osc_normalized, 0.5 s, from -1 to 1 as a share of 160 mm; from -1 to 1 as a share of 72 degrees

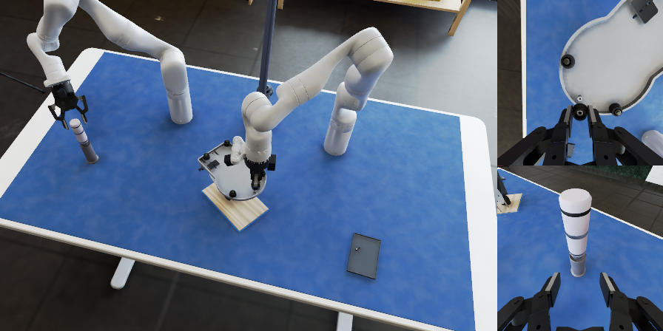R 313 -647 147, 59 49 -64, 64 -77 0, 58. L 468 88 249, 0 0 -100, -99 -17 0, 22. Camera 1166 220 1309, -57 -13 -81, -24 97 2

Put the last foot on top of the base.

[0.000, 0.000, 0.000, 0.000, 0.000, 0.000, -0.37, -0.001, -0.022, -0.168, 0.000, 0.000, 0.000, 1.00]
